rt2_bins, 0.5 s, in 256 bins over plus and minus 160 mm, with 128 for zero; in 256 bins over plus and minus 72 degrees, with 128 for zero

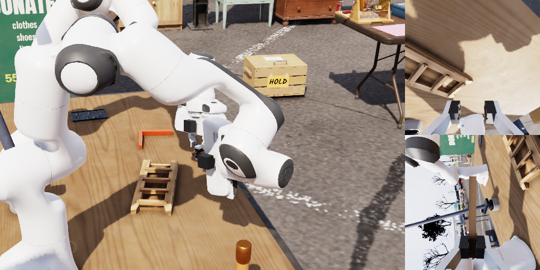R 467 -317 291, -47 86 -19, 4 -20 -98, 8. L 537 -66 183, -10 -26 -96, 46 -87 18, 28. Camera 110 -1511 940, 26 86 -43, 96 -28 2

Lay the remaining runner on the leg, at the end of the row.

0 138 208 92 138 149 132 255 120 101 178 136 168 168 165
